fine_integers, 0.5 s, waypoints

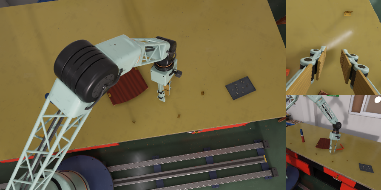R 454 -648 65, -32 -3 -95, -73 64 23, 36. Base. Camera 107 -487 1235, 30 -4 -95, -14 -99 -1
45353,-64802,6490,12054,-25571,-1538,3597,0,0,0

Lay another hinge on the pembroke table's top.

34078,-71322,5457,15151,-26185,902,3597,-1,2,1
